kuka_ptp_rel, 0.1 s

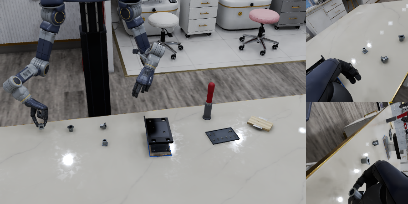R joints 50 30 -31 73 56 -91 -123, 512 -316 50, 48 -3 -88, -9 99 -8, 6, tips 15 32 124, 16 61 126, 6 45 63, -10 43 56, -22 42 51. L joints 48 26 -41 103 48 -91 -14, 467 181 158, -11 -25 -96, -89 46 -2, 57, tips 15 -6 125, 23 -78 126, 6 -79 125, -10 -40 66, -21 -39 60. Torso joints 592. Base. Camera 1972 -73 1149, -80 18 -57, 21 98 2

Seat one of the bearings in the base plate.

R: PTP_REL {A1 -0.29, A2 -3.48, A3 -1.30, A4 5.31, A5 -2.45, A6 2.01, A7 -1.68}
R: GRIP(0.0)
L: PTP_REL {A1 -3.58, A2 1.48, A3 0.31, A4 -2.33, A5 -0.17, A6 1.25, A7 5.97}
L: GRIP(43.3)
L: SET_thumb({thumb_x 0.0, thumb_y -3.4, thumb_z -0.3})
L: SET_index({index_x 0.0, index_y 1.3, index_z 0.0})
L: SET_middle({middle_x 0.0, middle_y 3.7, middle_z 0.0})
